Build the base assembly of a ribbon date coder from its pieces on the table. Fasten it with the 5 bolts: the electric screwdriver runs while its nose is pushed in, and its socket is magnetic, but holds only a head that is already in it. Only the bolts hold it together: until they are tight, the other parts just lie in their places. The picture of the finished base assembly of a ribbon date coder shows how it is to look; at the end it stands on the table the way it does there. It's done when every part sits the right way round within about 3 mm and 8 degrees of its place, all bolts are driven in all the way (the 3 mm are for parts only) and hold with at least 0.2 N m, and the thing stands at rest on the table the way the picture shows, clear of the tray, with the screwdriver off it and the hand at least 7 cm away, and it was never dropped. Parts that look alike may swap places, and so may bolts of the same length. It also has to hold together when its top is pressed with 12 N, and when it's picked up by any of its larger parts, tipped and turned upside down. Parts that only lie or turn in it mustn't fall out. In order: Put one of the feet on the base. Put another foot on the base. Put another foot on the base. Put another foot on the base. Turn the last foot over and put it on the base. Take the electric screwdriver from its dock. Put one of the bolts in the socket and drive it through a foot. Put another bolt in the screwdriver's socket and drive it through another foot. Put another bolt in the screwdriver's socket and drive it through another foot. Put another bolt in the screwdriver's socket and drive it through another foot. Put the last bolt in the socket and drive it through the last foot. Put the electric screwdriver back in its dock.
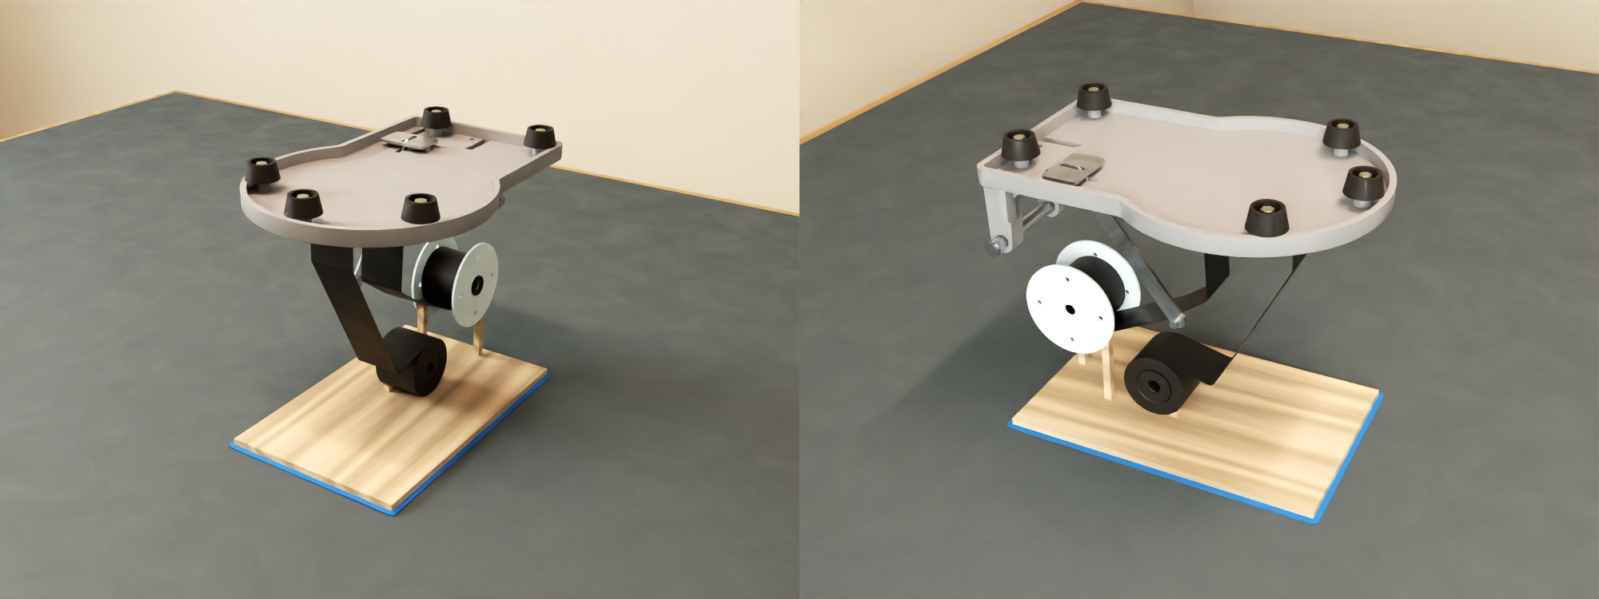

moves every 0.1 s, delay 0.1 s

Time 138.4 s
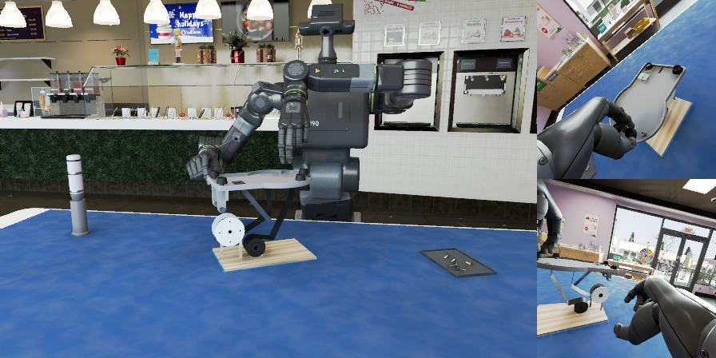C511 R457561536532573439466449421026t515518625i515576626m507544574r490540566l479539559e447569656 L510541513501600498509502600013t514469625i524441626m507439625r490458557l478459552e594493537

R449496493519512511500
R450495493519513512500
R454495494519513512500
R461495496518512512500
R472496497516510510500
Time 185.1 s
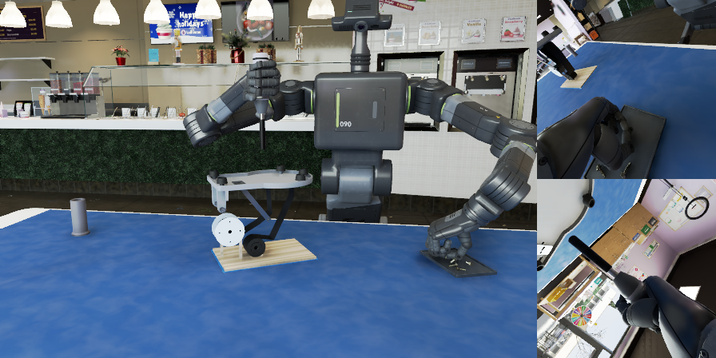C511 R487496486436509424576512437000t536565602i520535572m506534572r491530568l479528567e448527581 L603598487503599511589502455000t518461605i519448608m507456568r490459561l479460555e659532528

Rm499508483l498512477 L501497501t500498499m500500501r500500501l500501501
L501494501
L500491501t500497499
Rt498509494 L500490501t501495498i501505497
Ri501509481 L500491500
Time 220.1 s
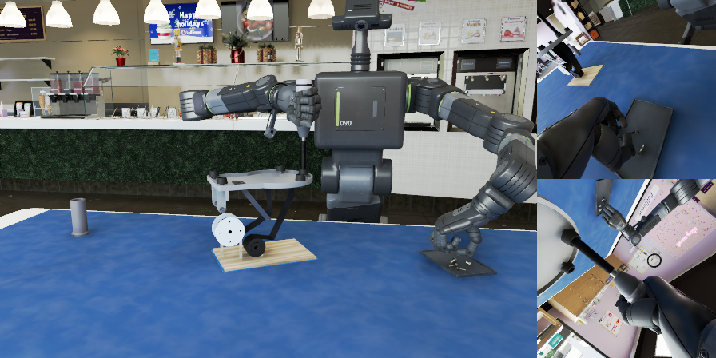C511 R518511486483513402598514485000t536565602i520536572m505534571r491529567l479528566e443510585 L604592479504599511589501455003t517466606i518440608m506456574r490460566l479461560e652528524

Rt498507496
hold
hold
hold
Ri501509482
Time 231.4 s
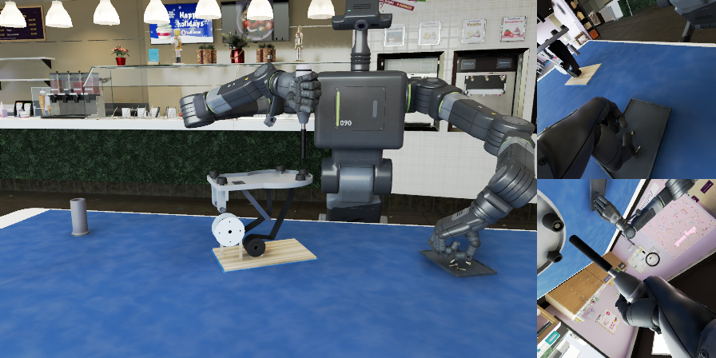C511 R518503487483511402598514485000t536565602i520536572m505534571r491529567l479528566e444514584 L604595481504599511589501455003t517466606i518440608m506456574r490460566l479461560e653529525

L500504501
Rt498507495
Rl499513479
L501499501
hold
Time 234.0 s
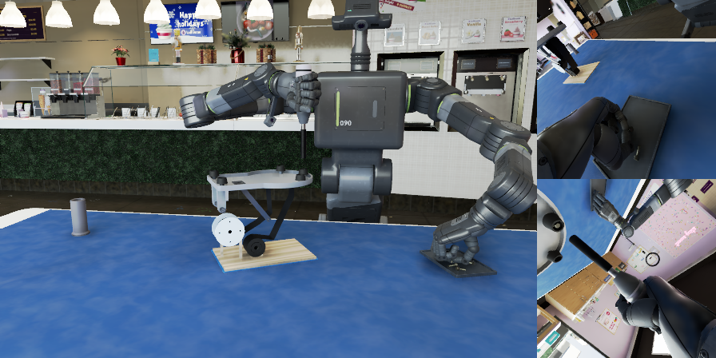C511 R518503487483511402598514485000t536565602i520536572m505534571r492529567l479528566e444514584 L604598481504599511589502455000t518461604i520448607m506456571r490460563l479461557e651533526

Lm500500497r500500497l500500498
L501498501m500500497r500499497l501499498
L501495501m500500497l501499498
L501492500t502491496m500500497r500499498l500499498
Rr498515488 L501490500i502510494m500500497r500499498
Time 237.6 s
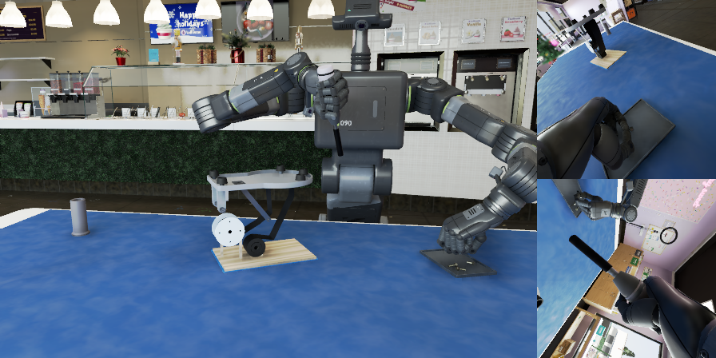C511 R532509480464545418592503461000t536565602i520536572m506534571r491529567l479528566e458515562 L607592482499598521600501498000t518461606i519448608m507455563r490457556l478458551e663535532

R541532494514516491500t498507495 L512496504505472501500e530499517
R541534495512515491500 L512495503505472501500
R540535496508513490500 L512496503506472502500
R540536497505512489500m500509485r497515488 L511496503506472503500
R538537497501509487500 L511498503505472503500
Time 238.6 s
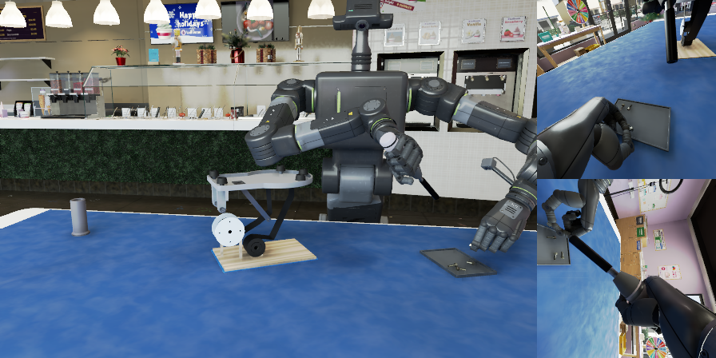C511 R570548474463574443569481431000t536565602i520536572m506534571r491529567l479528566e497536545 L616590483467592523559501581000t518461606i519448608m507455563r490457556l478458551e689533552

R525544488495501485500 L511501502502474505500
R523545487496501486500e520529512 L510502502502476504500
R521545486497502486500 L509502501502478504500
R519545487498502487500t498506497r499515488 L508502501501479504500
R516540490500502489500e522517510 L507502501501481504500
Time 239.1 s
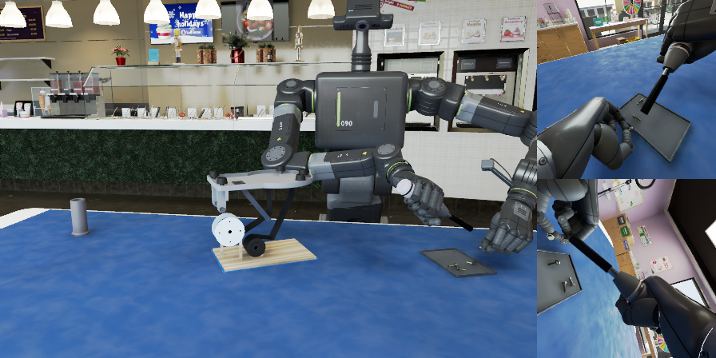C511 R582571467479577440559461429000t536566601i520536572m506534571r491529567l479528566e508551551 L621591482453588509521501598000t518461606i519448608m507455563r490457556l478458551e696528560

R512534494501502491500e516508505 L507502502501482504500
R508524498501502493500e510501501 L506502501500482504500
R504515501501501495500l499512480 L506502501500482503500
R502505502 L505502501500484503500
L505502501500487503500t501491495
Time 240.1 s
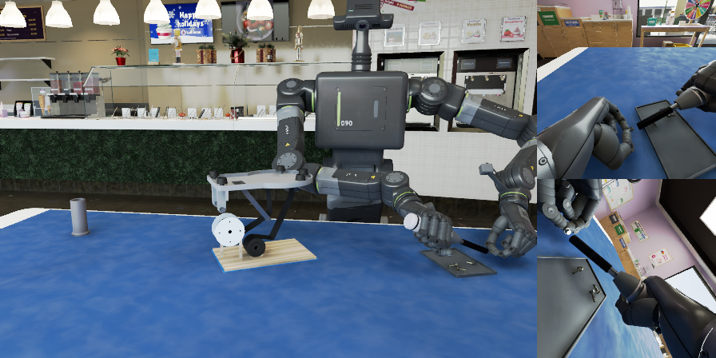C511 R587585465486580442551455427000t536565602i520536572m505534571r491529567l479528566e515556554 L626593481446583486478501597000t518461606i519448608m507455563r490457556l478458551e699532568

Rr498514487
Rm500509485
hold
Li502510492
hold
Rl499513480
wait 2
Rr498515488
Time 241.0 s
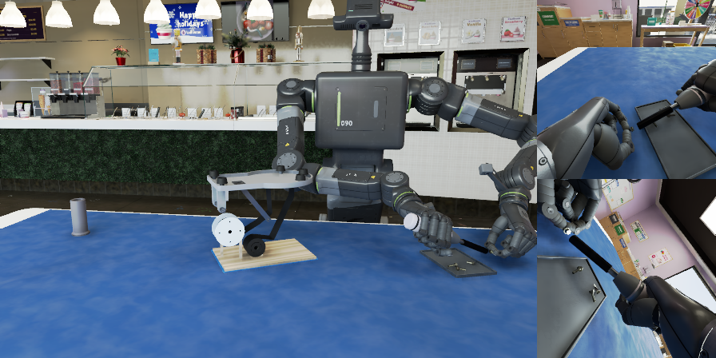C511 R587585465486580442551455427000t536565602i520536572m505534571r491529567l479528566e515556554 L626593481446583487478501597000t518461606i520448607m507455563r490457556l478458551e699532568

hold
hold
hold
hold
hold
hold
hold
hold
hold
Rt497506497
hold
hold
hold
Rm500509485
hold
hold
hold
Rt498506496
Lt501491496
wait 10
Rt498506496
R501498501
R503498502
R505498502
R506499502
R507500502r498514487
R507500503
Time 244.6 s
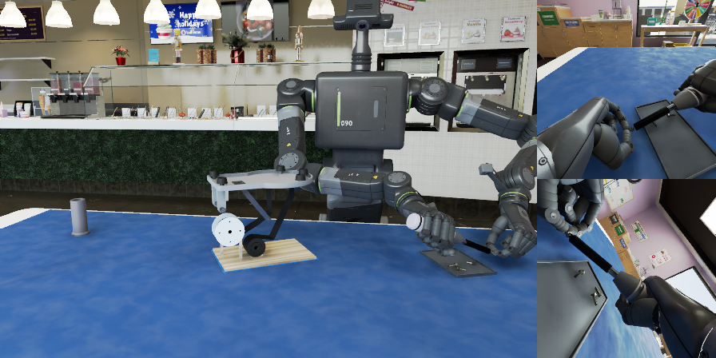C511 R589586465486580442551455427000t536565602i520536572m505534571r491529567l479528566e517556554 L626593481446583487478501597000t518461606i520448607m507455563r490457556l478458551e699532568

R507500503
R507500503 Lt502491496
L497498502
Lt504492496
hold
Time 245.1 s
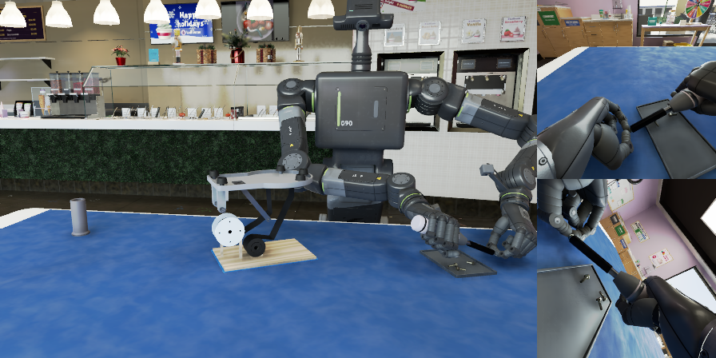C511 R591587466487580442551455427000t536565602i520535572m505534571r491529567l479528566e519556554 L627593481447584487477501597000t517461606i520448608m507455563r490457556l478458551e699532568

R503498503
R504499503
hold
Rr499515488
R504498502
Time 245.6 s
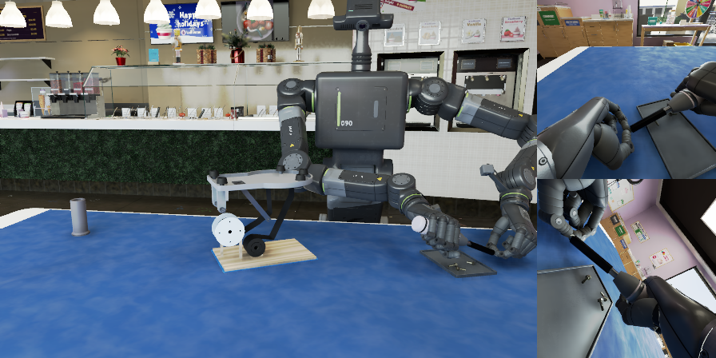C511 R592587466487580442551455427000t536565602i520535572m505534571r491529567l479528566e520556554 L627594481447584487477501597000t518461606i520448608m507455563r490457556l478458551e699532569

Rt497506497
R504498503
hold
R504498503
hold
R504498503
R504498503
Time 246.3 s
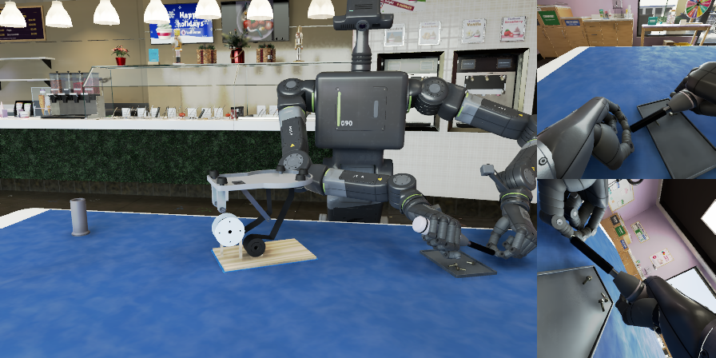C511 R592587466488580442552455427000t536565602i520536572m505534571r492529567l479528566e520556554 L627594481447584487477501597000t518461606i520448608m507455563r490457556l478458551e699532569

R505499503
hold
R504498503t498506496r498515487
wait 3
Rl498512480
hold
Re546541547
hold
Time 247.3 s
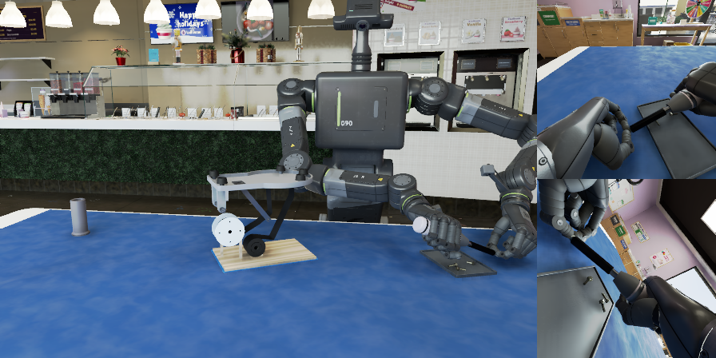C511 R592587466488580442551455427000t536565602i520535572m505534571r491529567l479528566e520556554 L627594481447584487477501597000t518461606i520448608m507455563r490457556l478458551e699532569

Rl499512480 Lt504492497
Lt505493498
Lt504496499i501507494m500500501r500500501
Rr498515488 Lt503498500i500504497m500501502r500501502l500501502
Lt502499500m500501504r500501503l501502503
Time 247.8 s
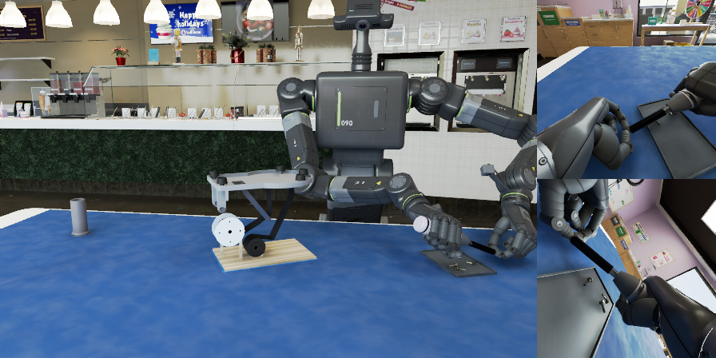C511 R593587466488581442552455427000t536565602i520535571m505534571r491529567l479528566e530567566 L627594481447584487477501597000t517461605i520448608m507455563r490457556l478458551e699532569

Lm500501504r500501503l501502503
Li500504498m500500504r500501503l501501502
Rl500513480 Ll500500502
Li501503498m500500502
R501497502 Lt503498500i501504498r500500501
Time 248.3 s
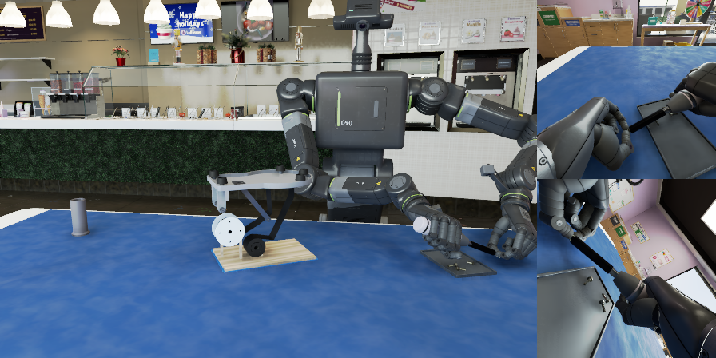C511 R593587466488580442552455427000t536565602i520535572m505534571r491529567l479528566e530567566 L627594481447584487477501597000t516461605i519447608m507456568r490459561l479460555e699532569

R498496501e499498496
R494494501e493497494
R491493500l499512479e490496493
R488491499e488495493 Lt502497499
R487491498e486495493
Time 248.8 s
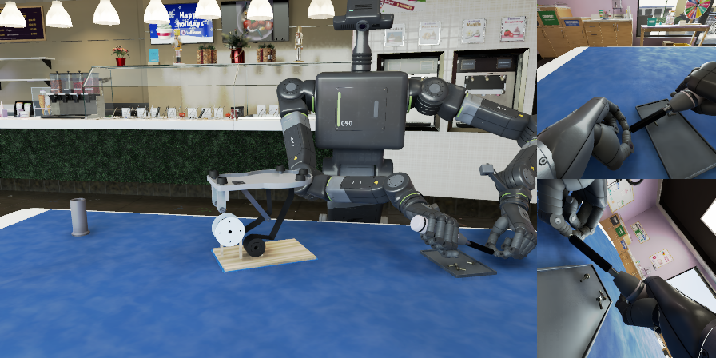C511 R591586466488580442552455427000t536565602i520536572m505534571r491529567l479528566e527566565 L626593481446583487478501597000t518462606i519448608m507456569r490459561l478460556e699532568

R489493499500501500500 Lt501495498i501505497
Lm500500499r500500499
L499499501t501494497i501506496l500500499
Li501507495m500500498r500499498
Rl498512480 Lt501493497l500500498
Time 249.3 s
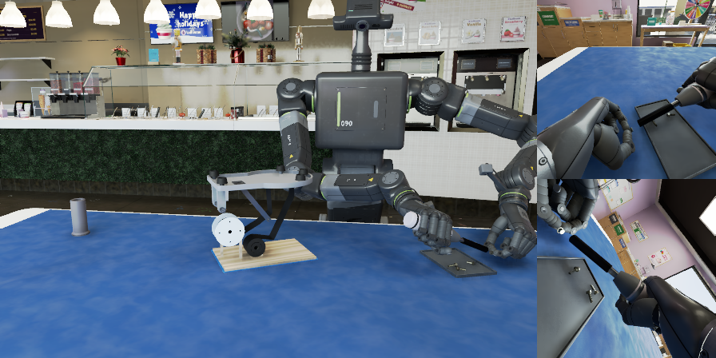C511 R587584465487580441551455427000t536565602i520536572m505534571r491529567l479528566e523565563 L626593481446583487478501597000t519462606i520448608m507456568r490459561l478460555e699532568

Lt500492496i500508494m500500498
Li499509494r500500499
Lt501491495m500500498r500500498l501499499
Lt502490495i498510493
Lm500499498r500499498l500499499
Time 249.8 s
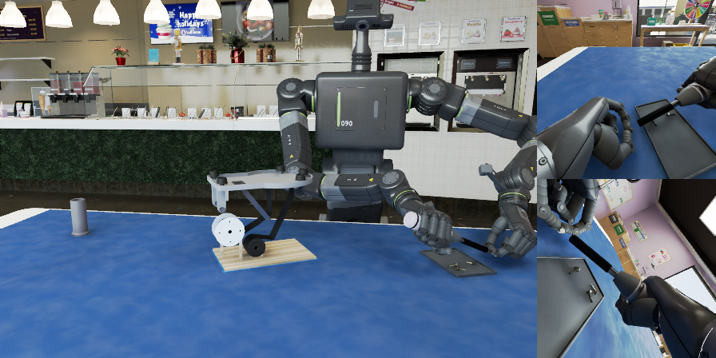C511 R587585465486580441551455427000t536565602i520536572m505534571r491529567l479528566e523565563 L626593481446583487478501597000t518461606i522449608m507456566r490458559l478460553e699532568

Rl499512480 Lt502489494
Li501511492l500500499
Lm500500499r500499499
hold
Rm500509486 Lm500500499l500499499
Lr500500499
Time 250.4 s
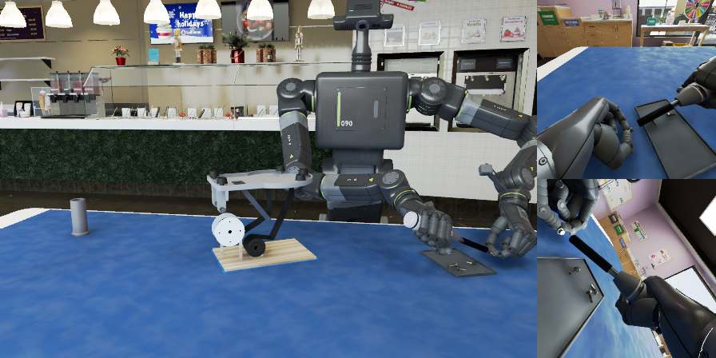C511 R587585465486580441551455427000t536565602i520536572m506534571r491529567l479528566e523565563 L626593481446583487478501597000t518461606i520448608m507455563r490457556l478458551e699532568

Rl499513480
hold
hold
Rl500513480
hold
Rl499512480 Lt503488494
hold
Rm500509485 Lt503489494
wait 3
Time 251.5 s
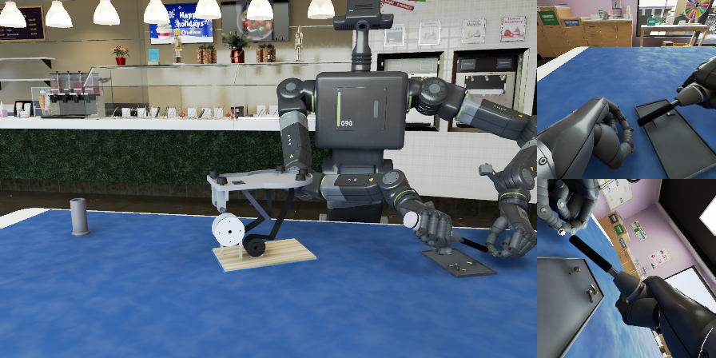C511 R587585465486580441551455427000t536565602i520536572m506534571r491529567l479528566e523565563 L626593481446583487478501597000t519461607i520448608m507455563r490457556l478458551e699532568

hold
Rr499514487
Lt501489494
hold
hold
hold
Rl498512480
Rr498514488
hold
hold
hold
hold
Rl499513480
hold
hold
hold
hold
hold
hold
hold
Rr498514488
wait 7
R500498502
R502499502
R504501503t498507496
R505503504
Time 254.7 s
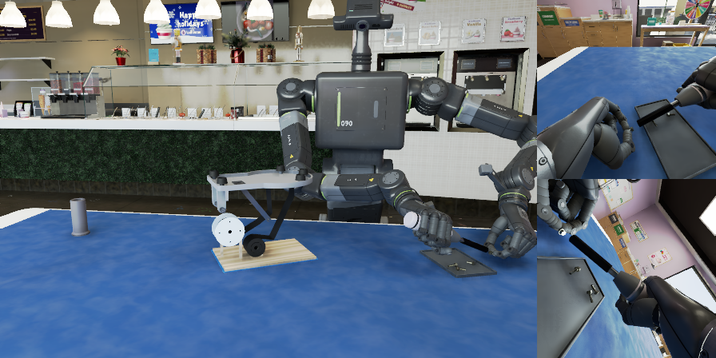C511 R587585465486580441551455427000t536565602i520536571m506534571r491529567l479528566e523565563 L626593481446583487478501597000t519461607i520448608m507455563r490457556l478458551e699532568

R506503504 L500498501
R507502503t498506496r497515488
R508501503
R508502503 L499498501
R507501503
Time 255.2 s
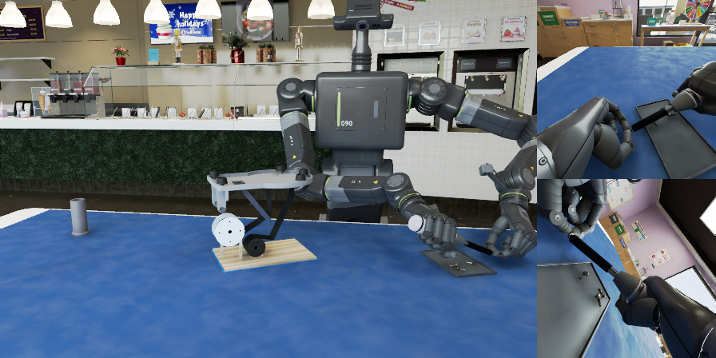C511 R590587466486580442551455427000t536566602i520536572m506534571r491529567l479528566e526566564 L627593481447584487478501597000t518461606i520448608m507455563r490457556l478458551e699532568

hold
Rr498515488
hold
Rr499515488
R504499503t498506497
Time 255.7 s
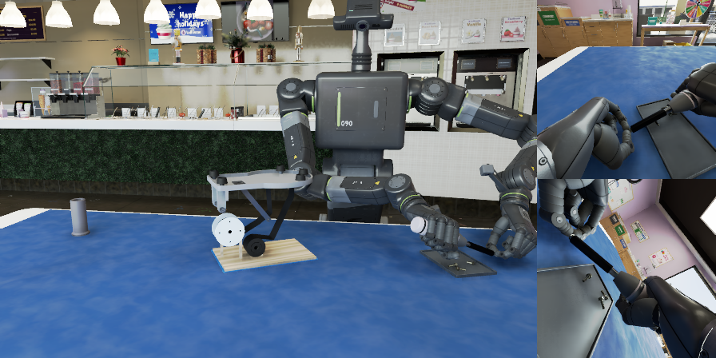C511 R591588466487580442551455427000t536566601i520536571m506534571r491529567l479528566e527566564 L627594481447584487477501597000t518461606i520448608m507455563r490457556l478458551e699532569

hold
hold
Rm499509485
R503498502
R504499502t497506496
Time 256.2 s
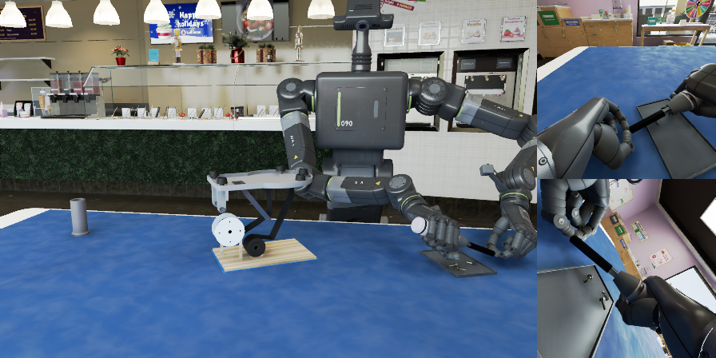C511 R592588466487580442551455427000t536565602i520536571m505534571r491529567l479528566e527566564 L627594481447584487477501597000t518461606i520448608m507455563r490457556l478458551e699532569

Li502512491
R504499503
hold
hold
hold
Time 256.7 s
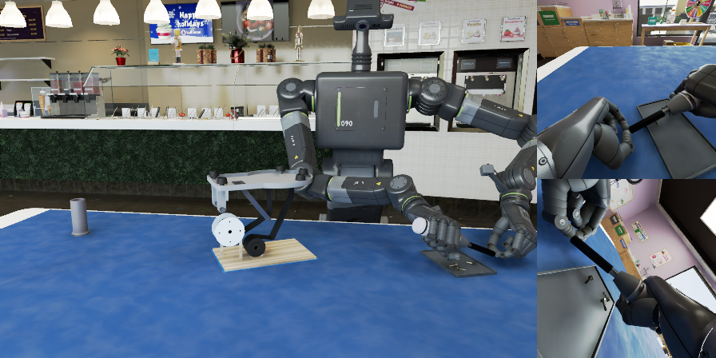C511 R592588466487580442551455427000t536566602i520536571m505534571r491529567l479528566e527566564 L627594481447584487477501597000t518461606i519448608m507455563r490457556l478458551e699532569

R504499503m500508484
hold
hold
hold
hold
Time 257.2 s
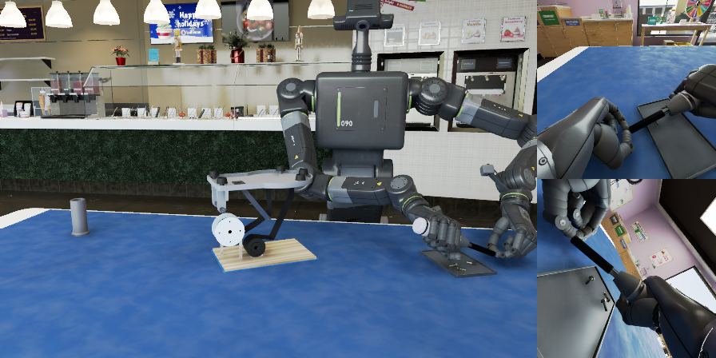C511 R593588466487580442551455427000t536566602i520536571m505534571r491529567l479528566e528566564 L627594481447584487477501597000t517461606i519448608m507455563r490457556l478458551e699532569

hold
Rt498505497
Re526510520
Rm501509485
hold
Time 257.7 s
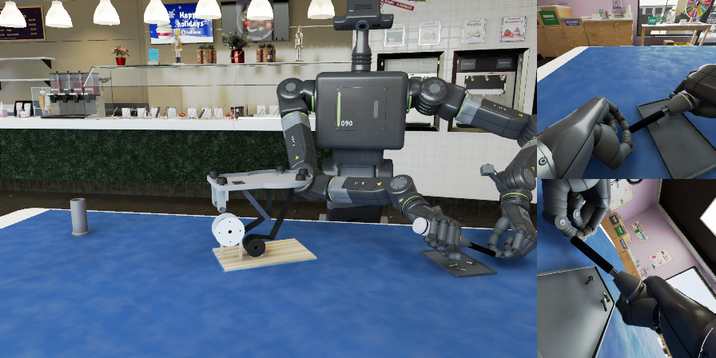C511 R593588466488580441551455427000t536565602i520536571m505534571r491529567l479528566e530567566 L627594481447584487477501597000t517461606i519448608m507455563r490457556l478458551e699532569

hold
Rr498514488
Rm500509485
hold
hold
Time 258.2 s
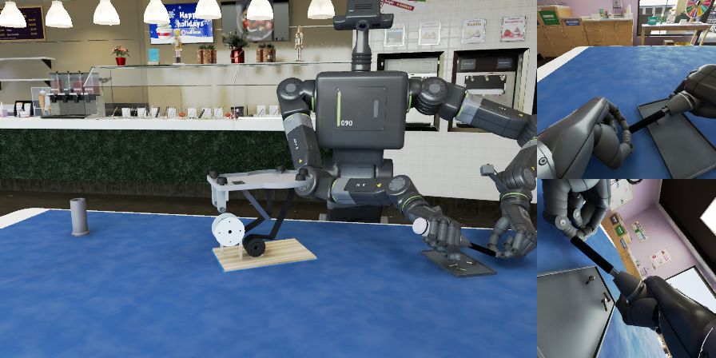C511 R593588466488580442551455427000t536565602i520536571m506534571r491529567l479528566e533568569 L627594481447584487477501597000t517461606i519448608m507455563r490457556l478458551e699532569

hold
Rl499512480
hold
R502498502
R501497502e499498496 Lt503490495i503511492
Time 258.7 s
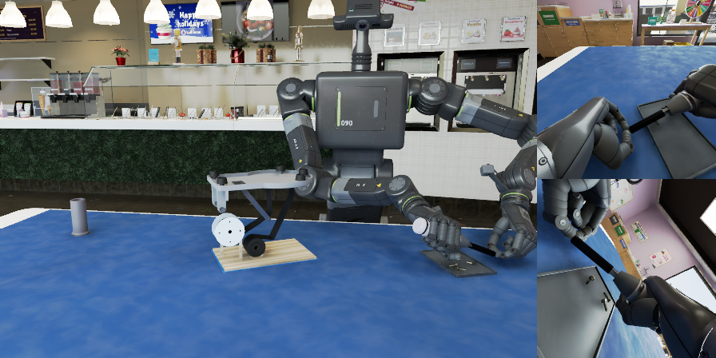C511 R593588466488580442551455427000t536565602i520536571m506534571r491529567l479528566e533569569 L627594481447584487477501597000t517461606i519448608m507455563r490457556l478458551e699532569

R500496502 L494497500t501495498i501506497
R500496502e496497494 Lt500501500i501500500
R500497502 Li500499500
Re496495494 L496497501t500502500i500498500
R498495502m499509485 Lt500503500i499497500
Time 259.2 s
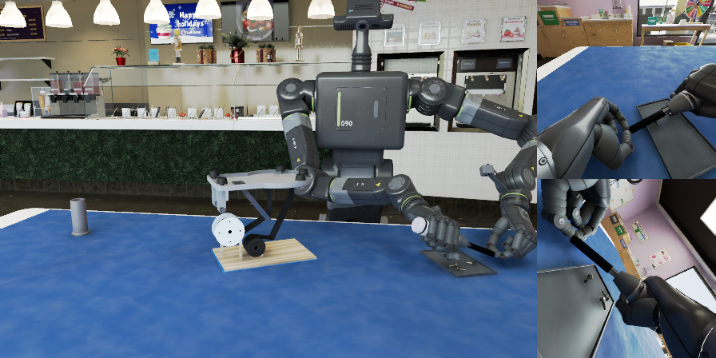C511 R592588466487580442551455427000t536565602i520536571m506534571r491529566l479528566e530568567 L627594481447584487477501597000t517462606i519447608m507455563r490457556l478458551e699532568

R493493501e490495493 Lt500504500i499496500
R489492500e486496492 Lt500505500i499493500m500501505r500500503l500500502
R485492498 L499498501500500500500m500500506r500501504l501502505
R489492499e488496494 Lt500501500i500497500m500500506r500504505l501503506
R494495500 Lt500499500m500500506r500502505l500501503
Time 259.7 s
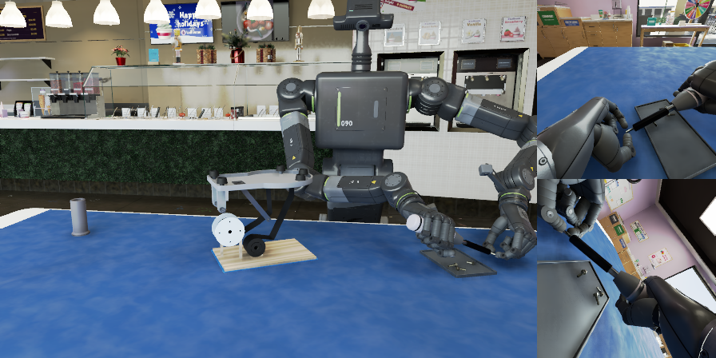C511 R588586465487580441551455427000t536565602i520536571m505534571r491529566l479528566e525566564 L626593481446583487478501597004t517467606i518440608m507456567r490457558l478458553e699532568

Lm500500502r500500504l500500502
Lm500501504r500499503l500500502
Lr500500502
Rm500509486 L499499501r500500502
Lr500500502l501500501
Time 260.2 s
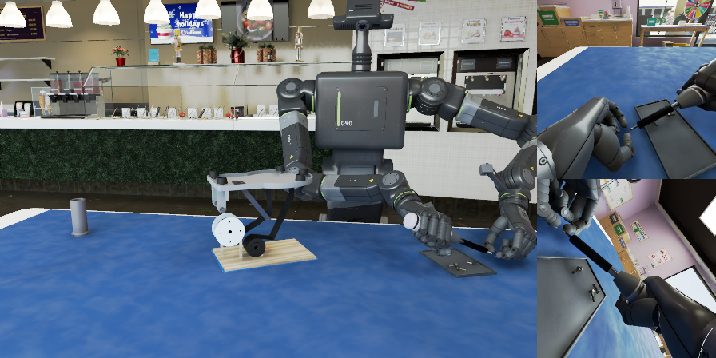C511 R587585465486580441551455427000t536565602i520536571m505534571r491529566l479528566e523566564 L626593481446583487478501597003t517466606i518440608m507457573r490459564l478460558e699532568

Lr500500501
hold
Ll500501501
hold
hold
hold
hold
Rt498505498
hold
hold
hold
hold
Rt497505496
hold
hold
Rt498505497
hold
Rm501509485
hold
hold
hold
hold
Rm500509486
hold
hold
hold
hold
Rm499509486
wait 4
R497494501500500500500r499514488e495497496 L499497500500501499500
R493488501500499501500e487492491 L498495500500504498500
R485477501498497504500t498506497e472484483 L494493498500508496500
